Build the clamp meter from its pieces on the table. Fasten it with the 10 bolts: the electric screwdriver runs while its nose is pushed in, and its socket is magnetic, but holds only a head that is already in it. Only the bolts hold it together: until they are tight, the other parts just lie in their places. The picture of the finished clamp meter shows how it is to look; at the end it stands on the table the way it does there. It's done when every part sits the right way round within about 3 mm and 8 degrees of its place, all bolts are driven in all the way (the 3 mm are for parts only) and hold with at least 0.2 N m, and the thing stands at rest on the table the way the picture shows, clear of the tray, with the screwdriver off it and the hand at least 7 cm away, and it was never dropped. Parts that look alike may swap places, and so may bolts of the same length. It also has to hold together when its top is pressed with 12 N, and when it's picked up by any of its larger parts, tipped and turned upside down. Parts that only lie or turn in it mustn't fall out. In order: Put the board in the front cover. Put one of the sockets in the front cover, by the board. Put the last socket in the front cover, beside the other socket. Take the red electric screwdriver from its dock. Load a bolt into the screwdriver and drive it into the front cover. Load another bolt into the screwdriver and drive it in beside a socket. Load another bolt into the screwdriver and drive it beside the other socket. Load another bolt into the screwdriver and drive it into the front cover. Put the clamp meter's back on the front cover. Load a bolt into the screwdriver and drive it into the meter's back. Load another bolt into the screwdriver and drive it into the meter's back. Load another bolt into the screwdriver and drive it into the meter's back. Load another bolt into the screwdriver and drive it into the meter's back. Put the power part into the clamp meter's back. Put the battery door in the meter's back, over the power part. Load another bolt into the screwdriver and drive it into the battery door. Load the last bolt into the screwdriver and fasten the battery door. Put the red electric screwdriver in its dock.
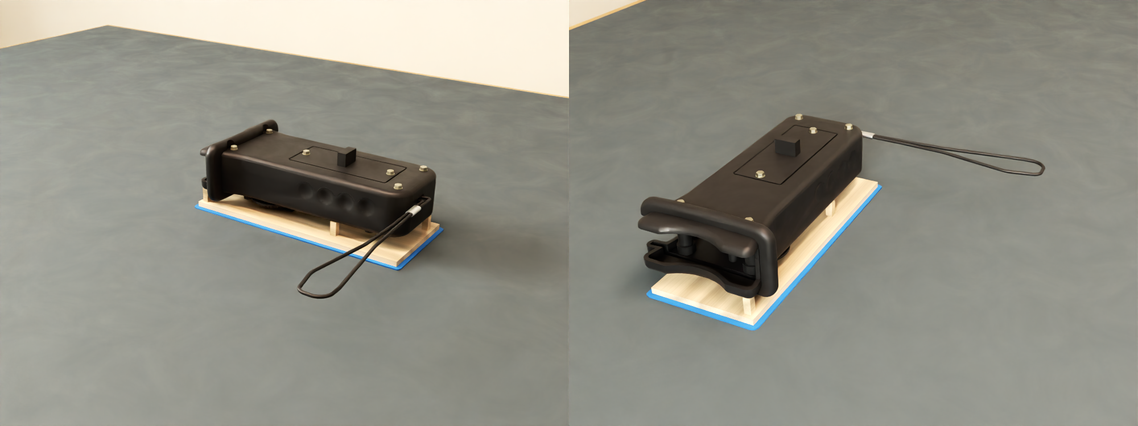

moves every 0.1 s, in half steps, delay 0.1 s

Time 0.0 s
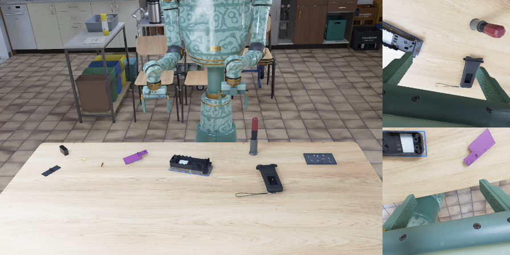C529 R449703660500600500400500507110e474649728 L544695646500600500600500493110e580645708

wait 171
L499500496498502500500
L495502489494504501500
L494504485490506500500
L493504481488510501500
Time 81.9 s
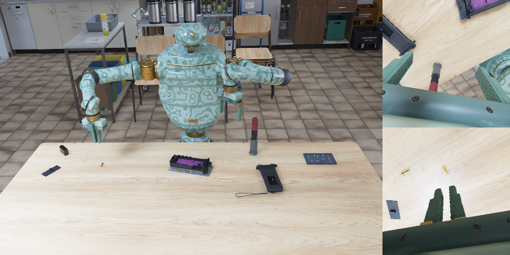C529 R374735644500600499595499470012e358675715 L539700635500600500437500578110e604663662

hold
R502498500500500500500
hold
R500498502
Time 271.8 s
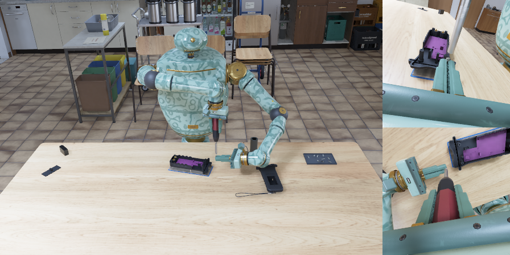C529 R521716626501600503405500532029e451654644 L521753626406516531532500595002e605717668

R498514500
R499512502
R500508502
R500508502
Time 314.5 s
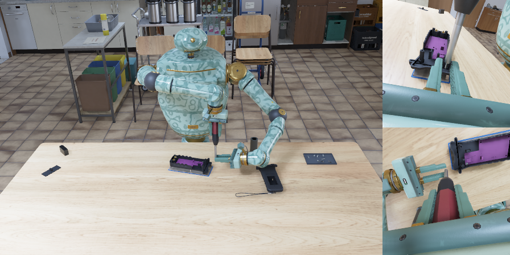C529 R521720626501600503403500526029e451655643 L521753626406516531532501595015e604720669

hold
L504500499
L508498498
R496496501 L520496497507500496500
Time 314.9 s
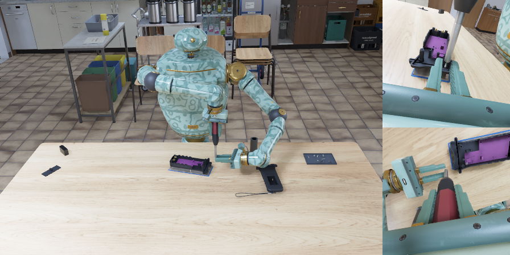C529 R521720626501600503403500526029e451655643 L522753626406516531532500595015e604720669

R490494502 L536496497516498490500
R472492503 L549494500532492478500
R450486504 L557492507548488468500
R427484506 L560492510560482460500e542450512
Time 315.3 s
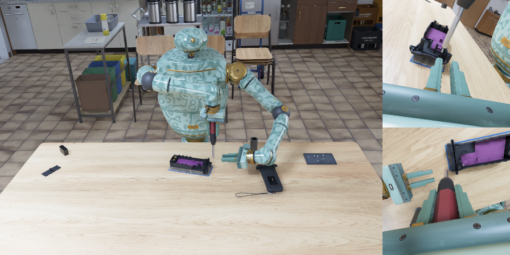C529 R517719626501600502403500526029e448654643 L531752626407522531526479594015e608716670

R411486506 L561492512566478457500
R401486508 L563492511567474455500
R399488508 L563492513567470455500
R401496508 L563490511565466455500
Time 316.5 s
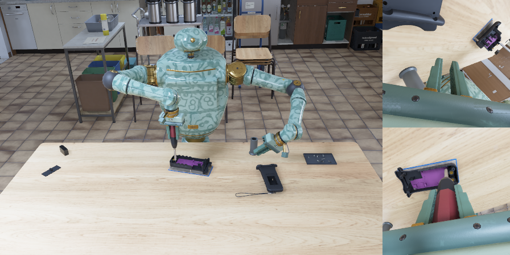C529 R471724629501600502403500526029e403654649 L573751632429567523430436469015e628689684

R500500500 L567510512548440459500
L566506510546438460500
L568502510544434462500
L568500508540432463500
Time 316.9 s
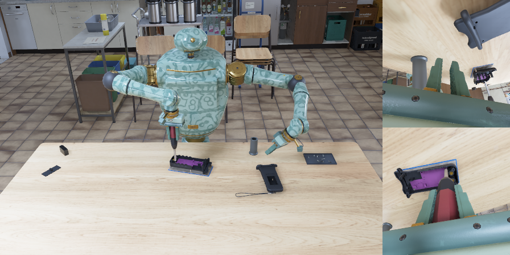C529 R471725629501600502403500526029e403654649 L590753634444580518448482417015e631683691

L568502508537430464500
L566504510533428465500
L566504510531426466500
L564506511527426467500
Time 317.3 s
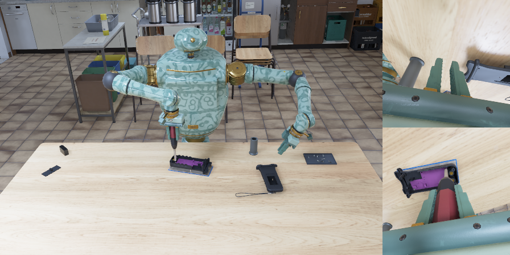C529 R471725629501600502403500526029e403654649 L605754636458590513500514401015e632679697

L564510511525424467500
L564510511521422470500
L566510510518420471500
L566508510514420472500
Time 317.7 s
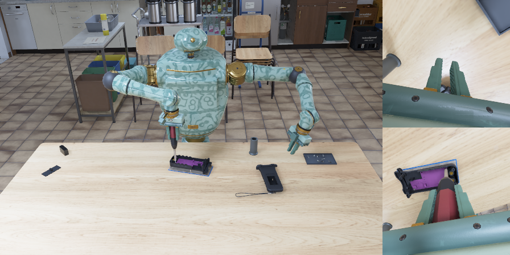C529 R471725629501600502403500526029e403654649 L620756638474596508560522423015e633675701

L564508509512420472500
L564508511508418473500
L563508513504418476500
L554508511501426479500
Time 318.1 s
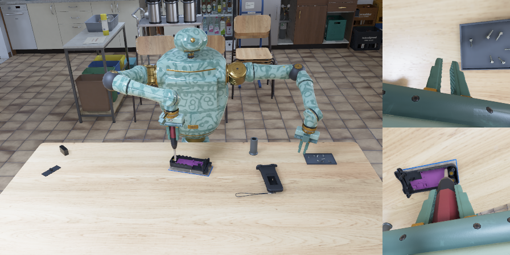C529 R471725629501600502403500526029e403654649 L634758640490599503596510475015e633673704

L548510509500436482500
L534506506499456486500e500504508
L521502503498476492500
L508498500497488497500
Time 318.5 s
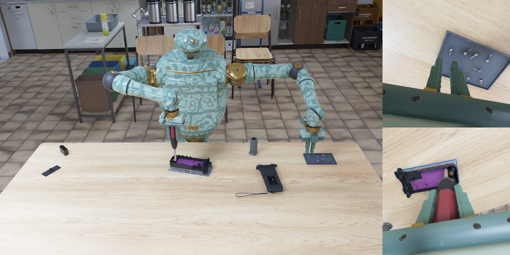C529 R471725629500600503403500526029e402655648 L642760641500600500600500510015e633673706

L502496501
L501500504500500500500
hold
hold
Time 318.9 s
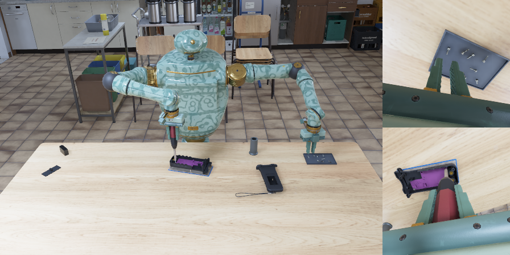C529 R471724629501600502403500526029e402655648 L643760641500600500599500512015e633673706

hold
hold
hold
hold
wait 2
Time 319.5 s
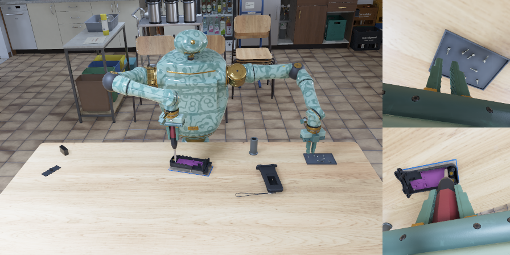C529 R471725629501600502403500526029e402655648 L643760641500600500599500512015e633673706

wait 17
R498500500
R498504500
R500506500
R502506501
R500506502
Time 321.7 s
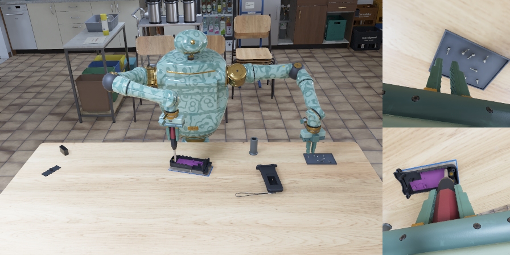C529 R471726628501600502403500526029e402656648 L643760641500600500599500512015e633673706

R500506502
R499504502
R499502502
R500504500
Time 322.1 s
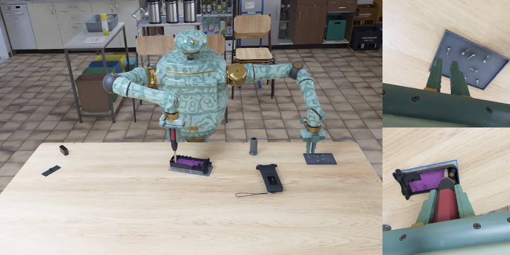C529 R471728629501600502404500526029e403657648 L643760641500600500599500512015e633673706

R500506500
R500506500
R500504502
hold
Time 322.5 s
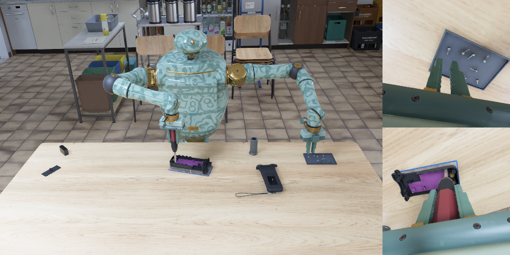C529 R471729628501600502403500526029e403658647 L643760641500600500599500512015e633673706

R499498502
hold
hold
hold
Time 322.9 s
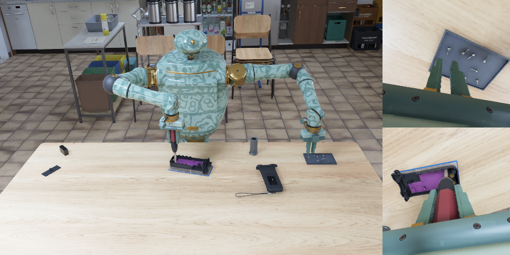C529 R471730628501600502403500526029e402658647 L643760641500600500599500512015e633673706

hold
hold
R500502502
R500504502
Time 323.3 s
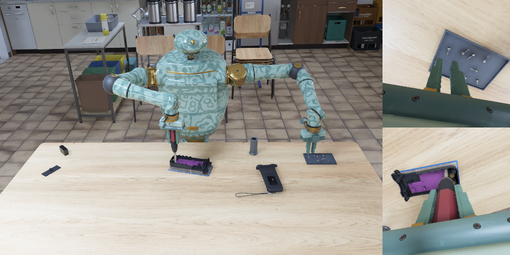C529 R471730628501600502403500526029e403658647 L643760641500600500599500512015e633673706

hold
R498504500
hold
hold
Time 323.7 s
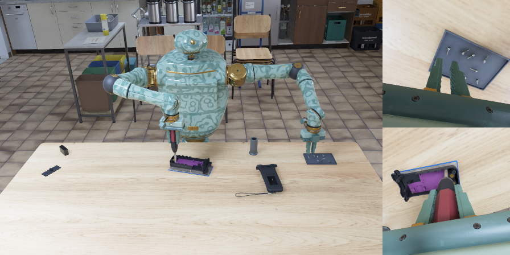C529 R471730628501600502403500526029e403658647 L643760641500600500599500512015e633673706

hold
R500506502
hold
R499506502
R498506500
R498508500
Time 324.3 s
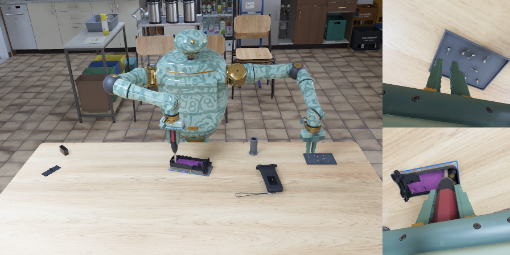C529 R471730629501600502403500526029e403658647 L643760641500600500599500512015e633673706

hold
hold
hold
R500506502
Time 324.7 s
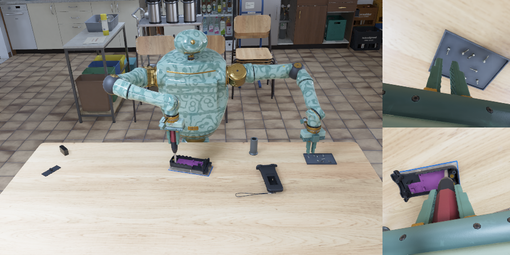C529 R471730628501600502403500526029e403659647 L643760641500600500599500512015e633673706

R500508502
hold
hold
hold
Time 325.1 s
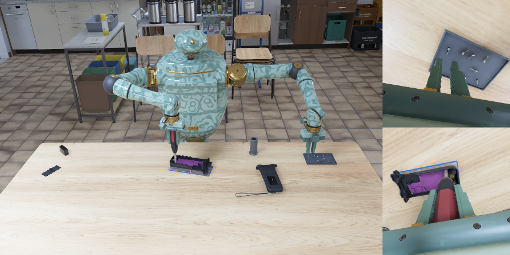C529 R471731629500600502404500526029e403659647 L643760641500600500599500512015e633673706

R498508500
hold
hold
hold
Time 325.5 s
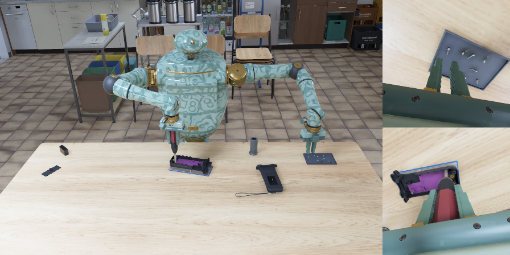C529 R471731628501600502403500526029e403659647 L643760641500600500599500512015e633673706

hold
R499508502
hold
hold
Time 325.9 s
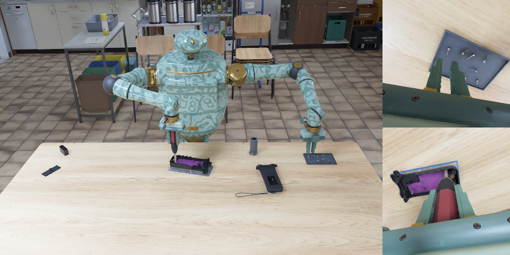C529 R471731629501600502403500526029e403659647 L643760641500600500599500512015e633673706

hold
hold
hold
R500508502
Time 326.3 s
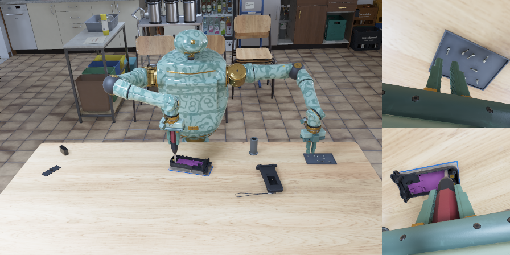C529 R471731629501600502403500526029e403659647 L643760641500600500599500512015e633673706

hold
hold
R498508500
hold
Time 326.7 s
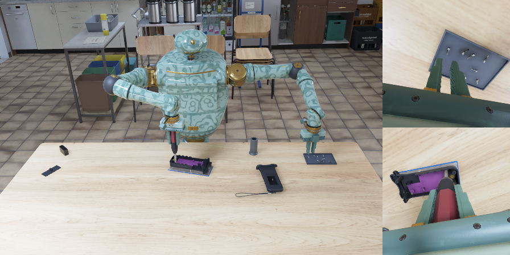C529 R471731629500600502404500526029e403659647 L643760641500600500599500512015e633673706

hold
hold
hold
hold
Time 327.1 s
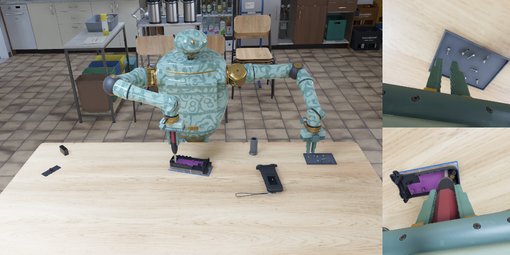C529 R471732628501600502403500526029e403659647 L643760641500600500599500512015e633673706

R499508502
hold
hold
hold
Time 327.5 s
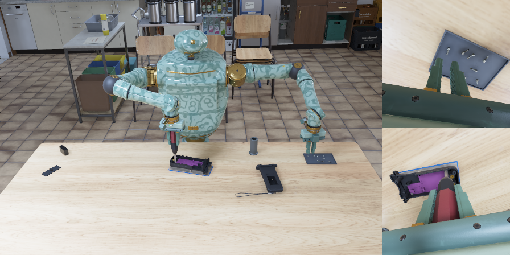C529 R471732629501600502403500526029e403659647 L643760641500600500599500512015e633673706

hold
R500508502
hold
hold
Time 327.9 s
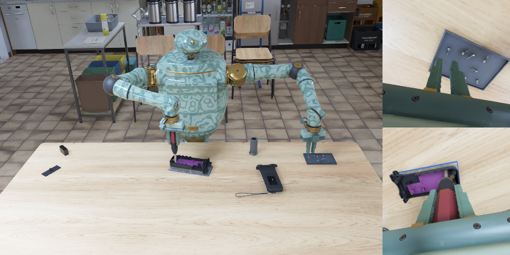C529 R471732629500600502403500526029e403659647 L643760641500600500599500512015e633673706

R498508500
hold
hold
R499506502500498500500 L498500500500500500495
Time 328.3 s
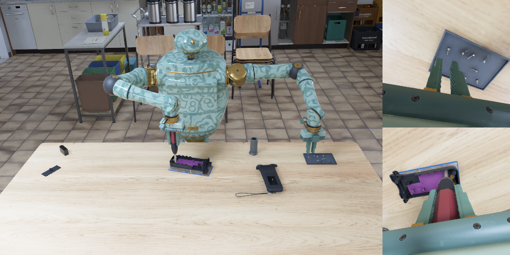C529 R471732628501600502403500526029e403659647 L643760641500600500599500512015e633673706

R498502500500494500500 L499506504500502500500
R498498500500492500500 L500514508500504500500
R500498500500492500500 L500526508500506500500
R500494500500494502500 L500532508500506500500
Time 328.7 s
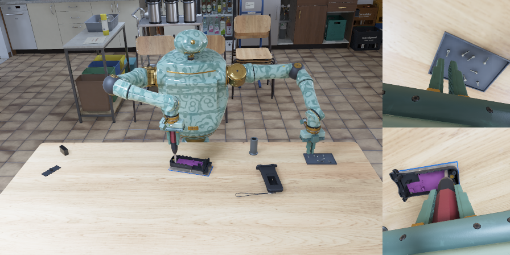C529 R471731629501600502402500522029e403659647 L643762642500600500600500510010e633673705

R500490500 L501530504
R499486502 L500522502
L500512502
hold
